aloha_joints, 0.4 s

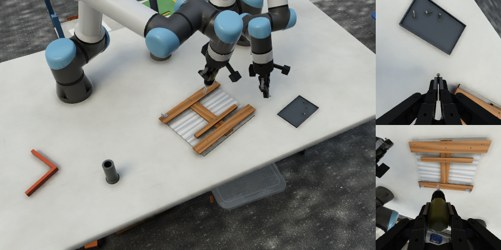R joints 29 20 77 80 77 9, 455 16 259, -37 6 -93, 29 -94 -17, 32. L joints 8 5 139 159 98 -124, 470 259 70, 28 10 -95, 73 -67 15, 2. Camera 1210 -422 1073, -56 26 -78, 43 90 -1
[0.144, 0.081, 2.421, 2.774, 1.711, -2.171, 0.02, 0.510, 0.346, 1.352, 1.390, 1.345, 0.151, 0.37]

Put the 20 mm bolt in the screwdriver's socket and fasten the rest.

[0.409, 0.109, 2.574, 3.153, 1.852, -2.323, 0.00, 0.455, 0.548, 1.068, 1.141, 1.260, 0.051, 0.26]
